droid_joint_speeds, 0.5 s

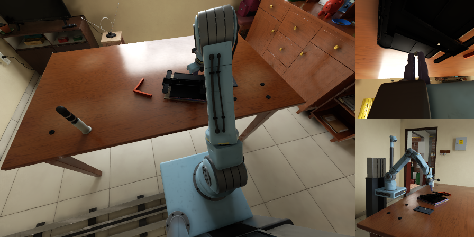R joints 0 39 -20 94 22 48 107, 637 -104 123, 24 10 -96, -36 93 1, 6. Torso joints 447. Base. Camera 7 168 661, 52 -13 -84, -24 -97 0

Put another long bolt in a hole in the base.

[-0.77, 0.16, -0.63, -0.08, -0.06, 0.27, 1.46, 1.00, 0.000, 0.000, 0.000, 0.000]
